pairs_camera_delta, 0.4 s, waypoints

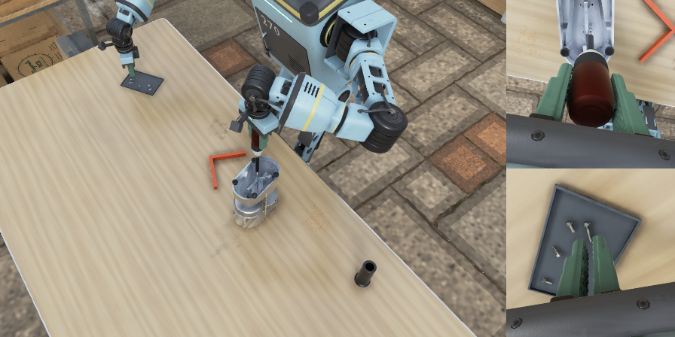R -484 -388 1801, 0 56 83, -23 -81 54, 7. L 13 -80 1227, 0 55 83, -59 -67 44, 37. Base. Camera 1327, 0 -56 -83

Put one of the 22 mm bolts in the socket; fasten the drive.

R: position x=+0 y=+0 z=+0 grip=+1 | L: position x=+0 y=+4 z=+7 grip=-10 | base forward=+0 left=+0 turn_left=+0.0
